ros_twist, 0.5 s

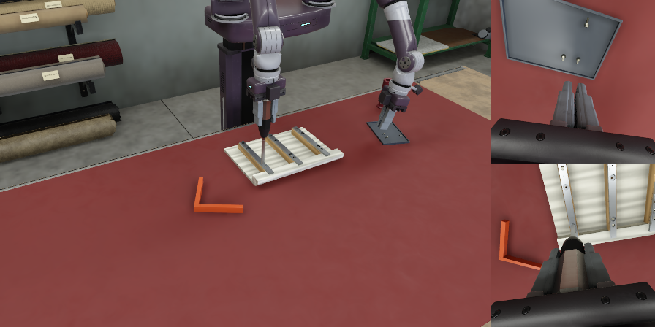R 513 -309 949, 1 0 -100, 0 100 0, 33. L 533 145 819, -5 -20 -98, 97 -26 0, 7. Base. Camera 1409 -864 1543, -71 39 -58, 48 88 1

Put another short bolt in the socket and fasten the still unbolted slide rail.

right_twist: {linear: {x: -0.002, y: 0.000, z: -0.008}, angular: {x: 0.00, y: 0.00, z: 0.00}}
right_gripper: {position: 0.000}
left_twist: {linear: {x: 0.000, y: 0.000, z: 0.000}, angular: {x: 0.00, y: 0.00, z: 0.00}}
left_gripper: {position: 0.008}
cmd_vel: {linear: {x: 0.000, y: 0.000}, angular: {z: 0.000}}
